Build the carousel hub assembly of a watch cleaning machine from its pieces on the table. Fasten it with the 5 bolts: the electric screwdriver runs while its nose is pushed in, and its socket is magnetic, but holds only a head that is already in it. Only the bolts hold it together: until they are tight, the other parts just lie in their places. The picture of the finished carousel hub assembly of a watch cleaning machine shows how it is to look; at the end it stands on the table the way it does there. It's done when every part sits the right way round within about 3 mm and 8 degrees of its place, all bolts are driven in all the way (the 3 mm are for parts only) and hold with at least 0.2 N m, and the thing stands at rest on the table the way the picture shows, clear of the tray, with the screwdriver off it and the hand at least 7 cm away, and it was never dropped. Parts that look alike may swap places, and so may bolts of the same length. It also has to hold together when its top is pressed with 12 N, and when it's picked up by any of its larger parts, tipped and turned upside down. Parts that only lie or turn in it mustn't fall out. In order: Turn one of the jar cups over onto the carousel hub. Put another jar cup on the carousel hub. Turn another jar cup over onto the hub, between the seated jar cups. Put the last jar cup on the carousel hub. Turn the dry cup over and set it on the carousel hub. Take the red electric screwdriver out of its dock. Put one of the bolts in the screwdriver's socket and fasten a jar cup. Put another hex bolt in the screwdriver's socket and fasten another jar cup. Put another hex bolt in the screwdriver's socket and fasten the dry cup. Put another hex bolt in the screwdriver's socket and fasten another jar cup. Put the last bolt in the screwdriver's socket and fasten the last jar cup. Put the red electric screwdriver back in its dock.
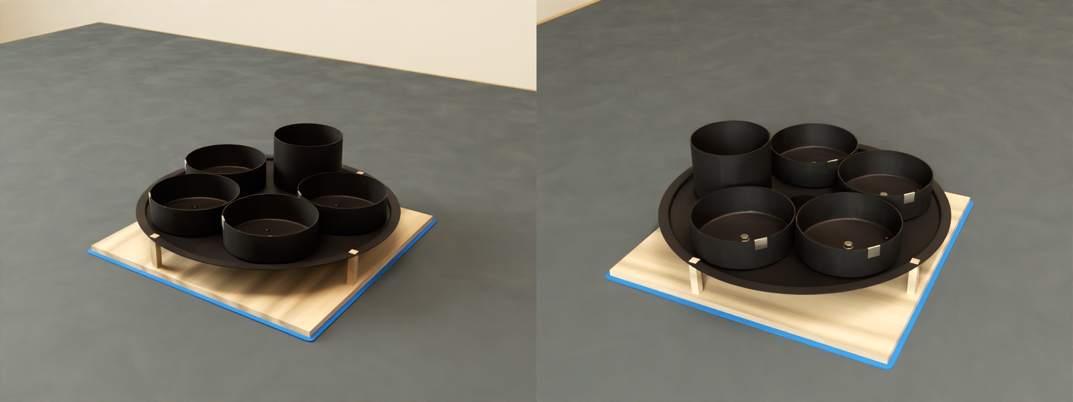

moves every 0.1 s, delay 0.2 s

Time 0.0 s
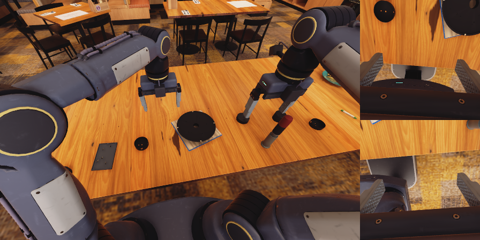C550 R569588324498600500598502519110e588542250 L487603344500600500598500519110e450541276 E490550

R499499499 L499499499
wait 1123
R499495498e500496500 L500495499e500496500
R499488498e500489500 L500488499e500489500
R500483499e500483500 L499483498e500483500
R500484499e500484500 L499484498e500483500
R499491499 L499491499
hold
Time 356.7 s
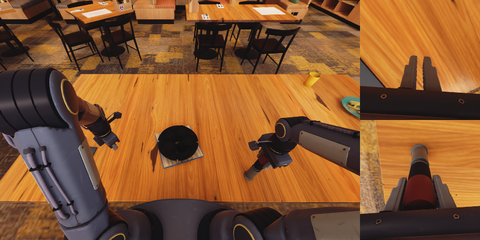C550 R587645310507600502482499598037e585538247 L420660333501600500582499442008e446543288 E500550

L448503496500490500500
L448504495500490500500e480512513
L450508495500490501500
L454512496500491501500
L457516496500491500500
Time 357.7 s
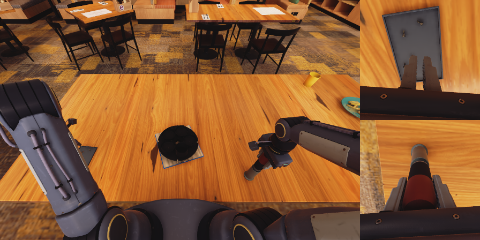C550 R587645310507600502482499598037e585538247 L376673329501600500596499470008e424559302 E500550

L498510499
L500505500
hold
hold
hold
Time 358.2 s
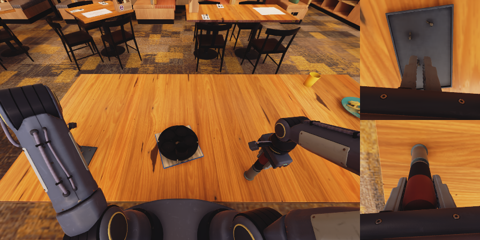C550 R587645310507600502482499598037e585538247 L374678329501600501596500471008e421562304 E500550

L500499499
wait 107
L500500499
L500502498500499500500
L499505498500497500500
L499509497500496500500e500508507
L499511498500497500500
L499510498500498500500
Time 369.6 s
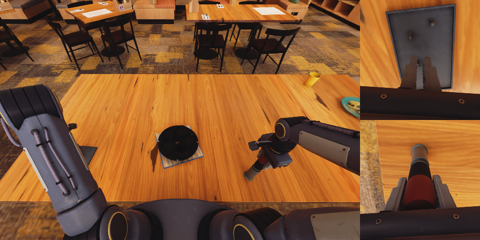C550 R587645310507600502482499598037e585538247 L374680328501600501597500475008e421564305 E500550

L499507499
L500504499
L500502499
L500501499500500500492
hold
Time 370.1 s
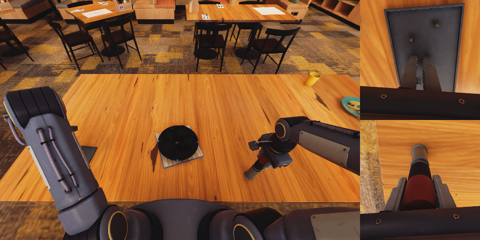C550 R587645310507600502482499598037e585538247 L374684328501600501597500476008e420566306 E500550

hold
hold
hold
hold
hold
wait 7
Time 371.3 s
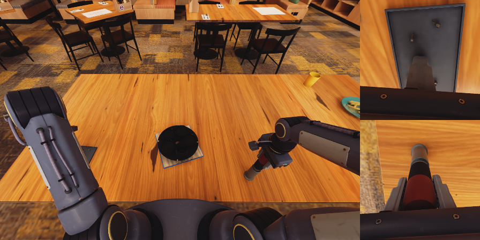C550 R587645310507600502482499598037e585538247 L373684328500600501597500477000e420566307 E500550

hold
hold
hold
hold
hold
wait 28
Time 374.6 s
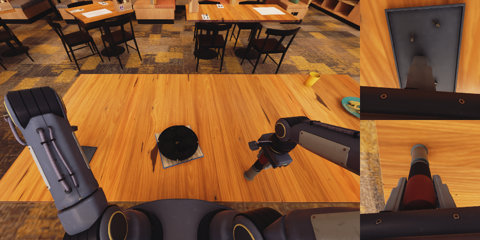C550 R587645310507600502482499598037e585538247 L373684328500600501597500476000e420566307 E500550

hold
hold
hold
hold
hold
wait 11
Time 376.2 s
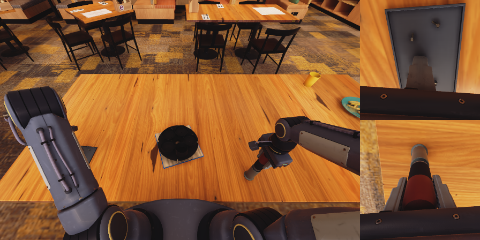C550 R587645310507600502482499598037e585538247 L373684328500600501597500476000e420566307 E500550

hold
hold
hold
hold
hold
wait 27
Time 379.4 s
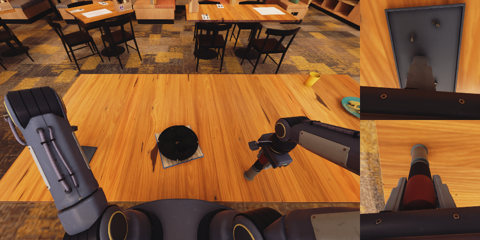C550 R587645310507600502482499598037e585538247 L373684328500600501597500476000e420566307 E500550

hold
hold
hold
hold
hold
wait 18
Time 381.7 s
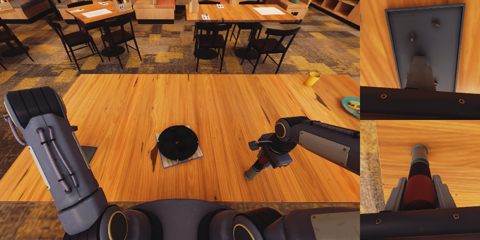C550 R587645310507600502482499598037e585538247 L373684328500600501597500476000e420566307 E500550

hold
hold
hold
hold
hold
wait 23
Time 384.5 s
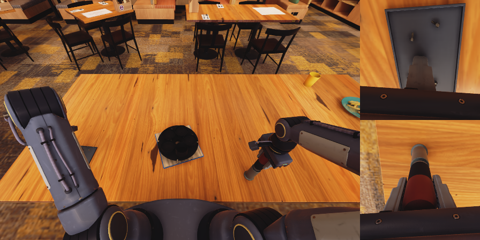C550 R587645310507600502482499598037e585538247 L373684328500600501597500476000e420566307 E500550

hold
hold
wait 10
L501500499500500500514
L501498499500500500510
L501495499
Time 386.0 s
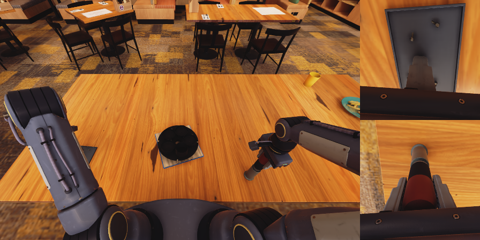C550 R587645310507600502482499598037e585538247 L374684328500600500597500477000e420566307 E500550

L500491502
L500488506
L501490514500501500500
L501493519
L500495521500501500500
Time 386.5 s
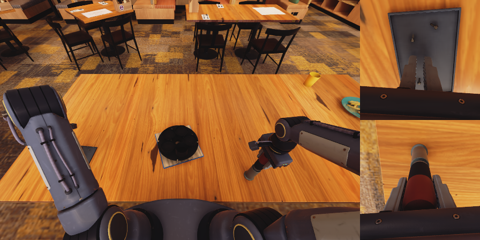C550 R587645310507600502482499598037e585538247 L374680331501600501597500476010e422565306 E500550

L499496520
L499497517
L500498511
L501498505
L501499502
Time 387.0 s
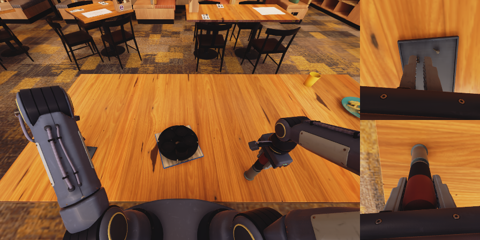C550 R587645310507600502482499598037e585538247 L373678341501600500597500475010e423568310 E500550

hold
hold
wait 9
L500499499500501500500
L500501499
L499504498
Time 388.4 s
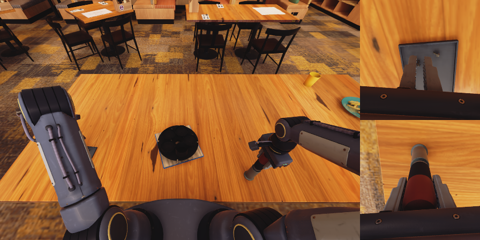C550 R587645310507600502482499598037e585538247 L374678341501600500597500474010e423568310 E500550

L499508498500501500500
L500511498
L500510498
L500508498
L501505499
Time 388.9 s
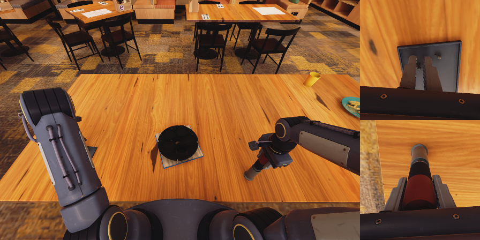C550 R587645310507600502482499598037e585538247 L373682341501600500596499473010e421570311 E500550

L501502499
L500501499500501500490
hold
hold
hold
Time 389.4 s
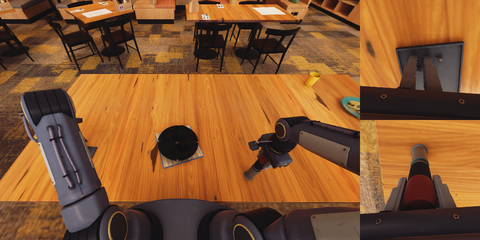C550 R587645310507600502482499598037e585538247 L373684341500600500596500473009e421571311 E500550

L501501499
hold
hold
hold
hold
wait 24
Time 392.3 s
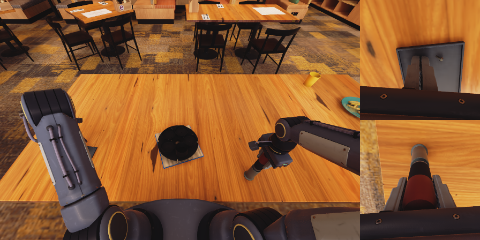C550 R587645310507600502482499598037e585538247 L373684341500600500596500473002e421571311 E500550

hold
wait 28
R500497499 L501499499
R499494499 L501497499
R499488499 L501493499
R498481499 L500489499
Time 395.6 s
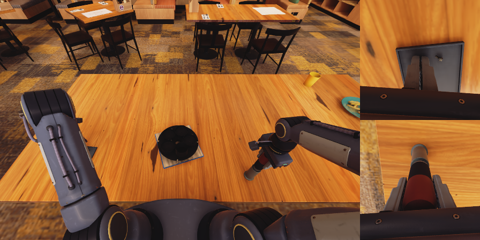C550 R587644310507600502482499598037e585538246 L373683341501600500596499473002e421571311 E500550

R498471499 L500486499501499500500e506493498
R497464499 L502484499500497500500
R498460499 L508484498498494500500
R497460499 L515486497496489500500
R497459499 L522488495493484501500
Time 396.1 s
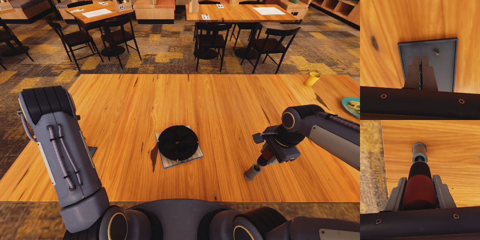C550 R586627310507600502482499598037e588540236 L376676340501600499598499479002e425567310 E500550

R497460500 L530488493489479500500
R494465506 L536490492485475499500
R489471514 L540491491482471498500
R483480524 L541492492480471496500
R478486532 L543491492480470494500e516517515
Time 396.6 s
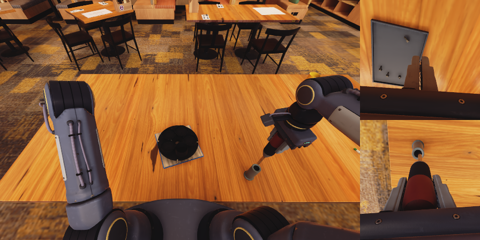C550 R583611313507600502482500598037e589541235 L391671338506598479598498517002e439567315 E500550

R475493540500500501500 L545491492481470491500
R474498544 L545491492482470489500
R472499546 L547491493482470487500
R471499541 L546492495484470485500e495511506
R466498534501500501500 L547490496486470483500
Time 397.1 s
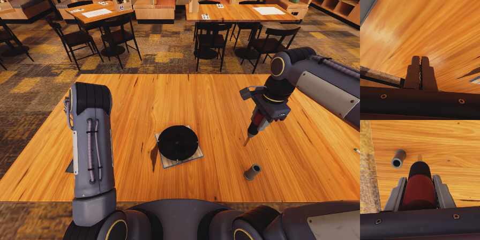C550 R570607333506600501482500598037e582537257 L415666334538583459575498566002e443573320 E500550

R462498525 L546490497488470482500
R456498514e481500523 L545489498490470481500
R452498506500499501500 L545489499492470480500
R448497499 L545489500495470479500
R447498493500500501500 L543489501497470480500e491495495
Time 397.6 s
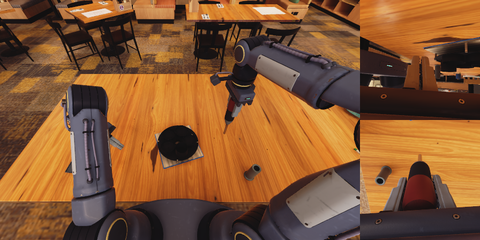C550 R546607345505600501481500598037e572537271 L442661334583552480524499597002e439574319 E500550

R448499488 L539490502498474482500
R449499486500500501500 L536492502499478485500
R448499484500500502500 L529495502500484489500
R446498483 L522496502500489493500
R446498483 L515497502500494496500
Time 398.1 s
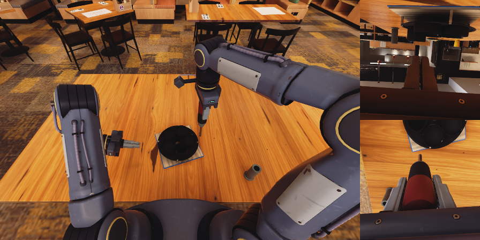C550 R518607339503600501481500598037e564537276 L460657336595527515484500599002e436571317 E500550

R447498484499500501500 L510498501
R447499488499500502500 L505499500501499499500
R448498492500500502500
R446498497500500502500e462509512 L500500499500500500500
R447498501
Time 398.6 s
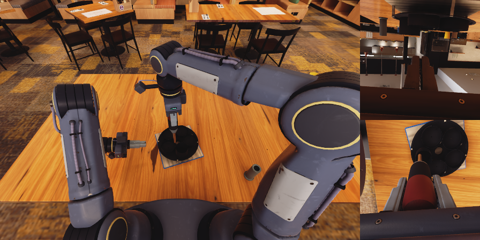C550 R492607333502600500481501598037e549539281 L463657337595524519480500598002e436571317 E500550

R450500505500500501500
R456501508500500502500
R466501507
R475500505
R486499502
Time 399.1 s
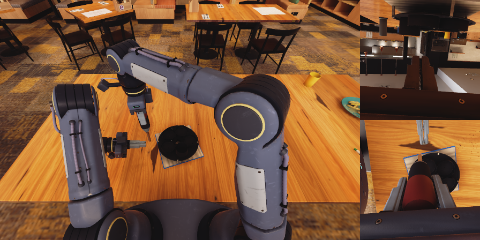C550 R467608335500600499481501598037e530547288 L463657337595524519480501598002e436571317 E500550

R494499500
R499499500
hold
hold
hold
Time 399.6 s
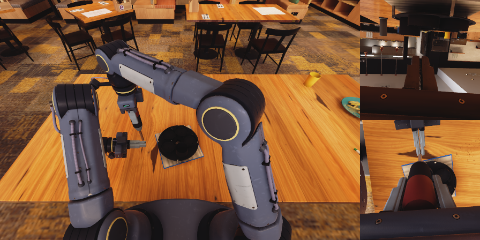C550 R463608336499600499481501598037e526549290 L463657337595524519480501598002e436571317 E500550

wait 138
R501499499
R503502499
R504506499
R505509501
R505509501
R503507500
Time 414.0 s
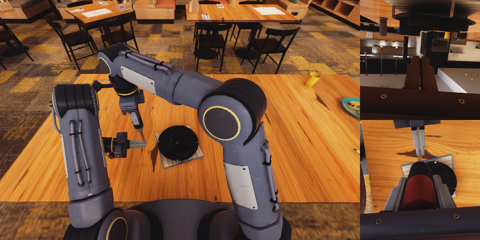C550 R464611337499600499481501598037e527549290 L463657337595524519480501598002e436571317 E500550

R502504499 L501498499
R501503499
R501503499
R501503499
R501504498
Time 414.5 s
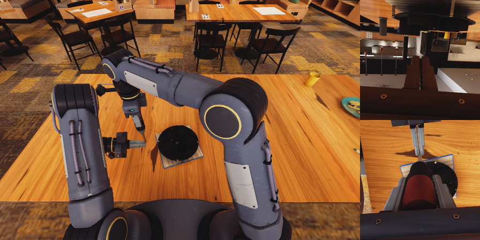C550 R464615337499600499481501598037e527549290 L463657337595525519480501598002e436571317 E500550

R501505498
R501504498
R501503499
hold
hold
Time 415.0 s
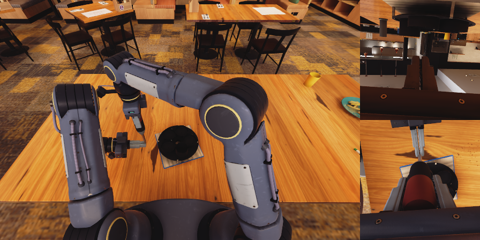C550 R464616337499600499481501598037e527549290 L463657337595525519480501598002e437571317 E500550

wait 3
R502500499
R501499499
R501499499
R501499498
hold
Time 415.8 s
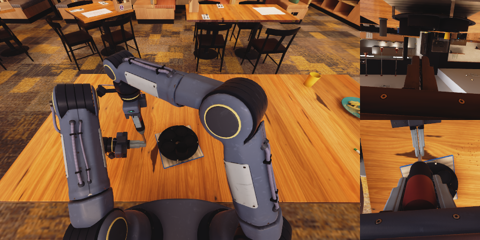C550 R464615337499600499481501598037e527549291 L463657337595525519480500598002e437570317 E500550

hold
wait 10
L501498499500500500509
hold
hold
R501500499
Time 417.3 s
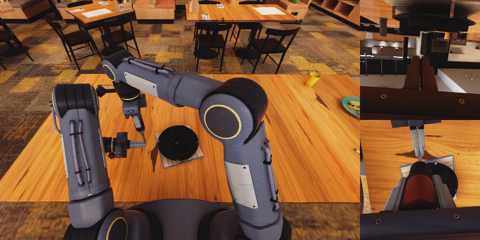C550 R464615337499600499481501598037e527549290 L463657337595525519480501598002e437570317 E500550

hold
L500498500501500499509
hold
L501498499
hold
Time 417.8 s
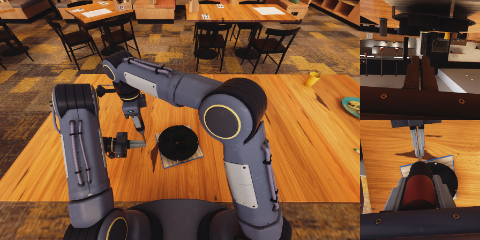C550 R464615337499600499481500598037e527549290 L463657337595524519480500598002e436571317 E500550

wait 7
R501498499
R501495499
R501491499
R500487499
R500483499
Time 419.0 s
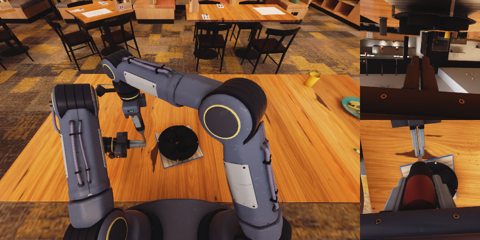C550 R464613337500600499481501598037e527549290 L463656337595524519480500598003e436570317 E500550

R501481499
R501483499 L501500499
R501490499
hold
hold
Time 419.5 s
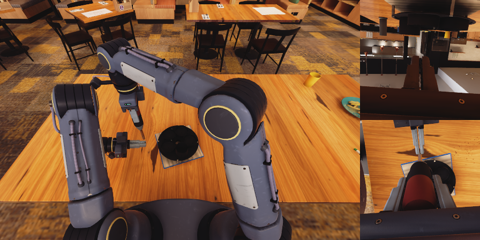C550 R464607337499600499481501598037e527549290 L463656337595524519480500598002e436571317 E500550

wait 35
R501499498 L501500499500500500490
R501503498
R502507499
R502512499
R502513499
R502510499
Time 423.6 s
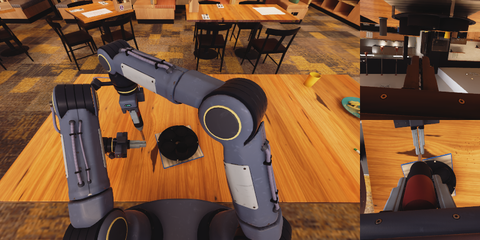C550 R464610337499600499481501598037e527549290 L463657337595524519480500598002e436571317 E500550

R502505499 L500498499
R501503499
R501503499
R501503499
R502504498 L502498499500500500500
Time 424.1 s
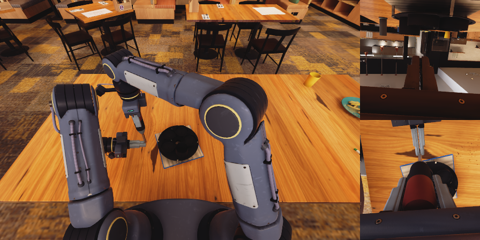C550 R464615337499600499481501598037e527549291 L463656337595524519480500598002e436571317 E500550

R502504498
R502503499
R501502499
hold
hold
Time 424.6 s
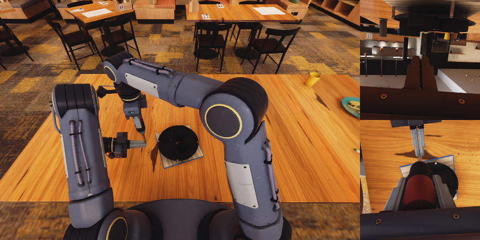C550 R464616337499600499481501598037e527549291 L463657337595525519480500598001e437570317 E500550

hold
hold
hold
R500499499
R500498499
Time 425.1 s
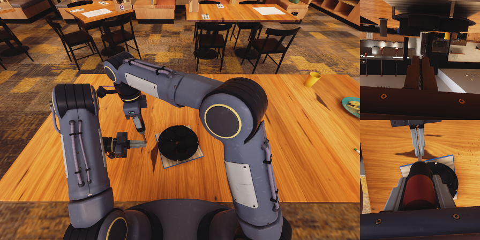C550 R464616337499600499481501598037e527549291 L463657337595525519480500598002e437570317 E500550

R500498499
R501498499
hold
hold
hold
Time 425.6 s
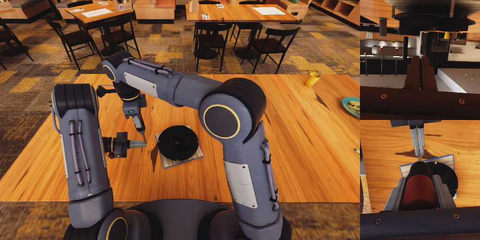C550 R464615337500600499481501598037e527549291 L463656337595524519480500598001e436570316 E500550

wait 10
L501500499500500500514
L501500499500500500507
hold
hold
hold
hold
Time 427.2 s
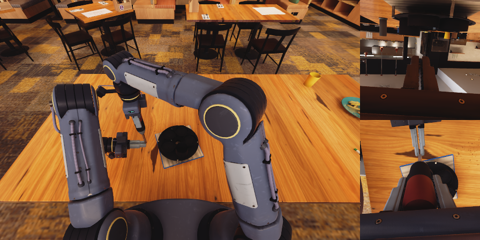C550 R464616337500600499481501598037e527549291 L463657337595524519480500598006e436571317 E500550

R501496499
R501493499
R501489499
R501485499
R501485499
R501491499
